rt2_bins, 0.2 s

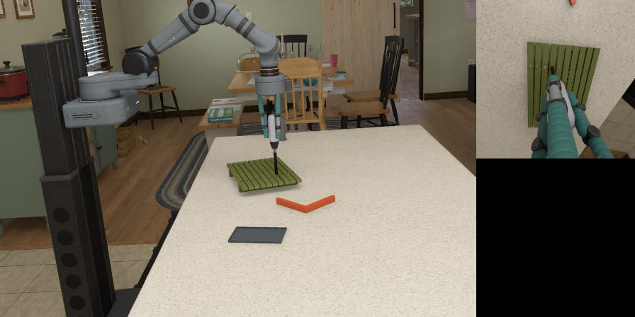R 654 -44 190, 0 0 -100, -45 -89 0, 33. Base. Camera 703 -1901 631, -9 96 -27, 99 7 -8

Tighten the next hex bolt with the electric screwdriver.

0 128 128 130 128 128 128 255 128 128 128
